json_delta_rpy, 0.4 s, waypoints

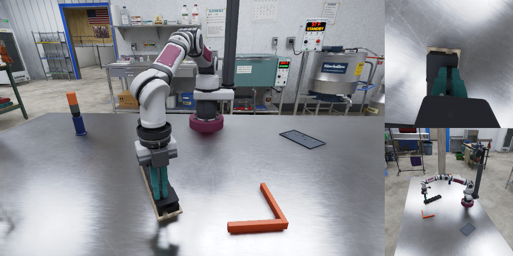R 545 -108 815, 0 0 -100, 46 -89 0, 7. Camera 896 -5 1137, -91 -7 -40, -7 100 -1

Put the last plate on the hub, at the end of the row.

{"arm": {"position": {"x": -1.3, "y": -0.8, "z": -6.1}, "rotation": {"roll": 0.0, "pitch": -0.1, "yaw": 0.0}, "grip": 0.07}}
